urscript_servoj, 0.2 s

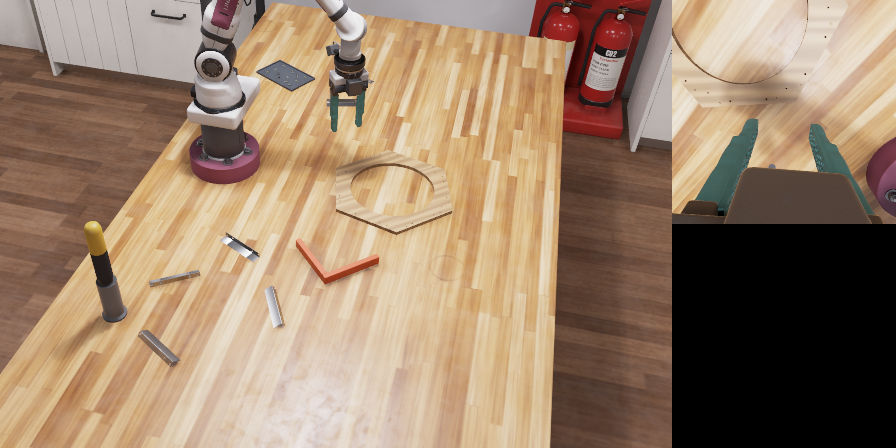R joints -10 13 127 -12 48 52, 291 53 138, -1 -1 -100, -81 -59 1, 50. Camera 603 -1361 1107, -17 73 -66, 97 25 2
servoj([-0.1780, 0.2241, 2.2182, -0.2149, 0.8323, 0.9057])
rq_move(96)

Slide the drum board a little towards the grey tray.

servoj([-0.0447, 0.3262, 2.2557, -0.1687, 0.6535, 1.0484])
